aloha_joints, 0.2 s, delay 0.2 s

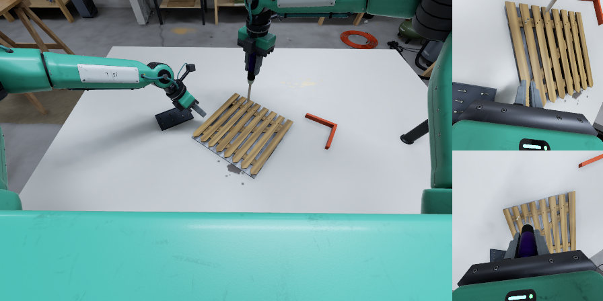R joints 110 15 -120 71 -63 75 87, 704 -87 209, 0 -1 -100, -65 -76 1, 29. L joints 95 38 -117 95 -65 39 -12, 617 101 76, 5 -53 -85, -82 -51 27, 7. Torso joints 586. Base. Camera 126 1 601, 52 0 -86, 1 -100 0
[1.657, 0.661, -2.039, 1.664, -1.130, 0.688, -0.216, 0.07, 1.919, 0.262, -2.095, 1.238, -1.105, 1.305, 1.524, 0.27, 0.586, 0.000, 0.000, 0.000]

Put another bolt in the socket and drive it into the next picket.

[1.778, 0.559, -2.207, 1.575, -1.182, 0.838, 0.311, 0.08, 1.920, 0.262, -2.094, 1.238, -1.105, 1.306, 1.523, 0.00, 0.585, 0.000, 0.000, 0.000]
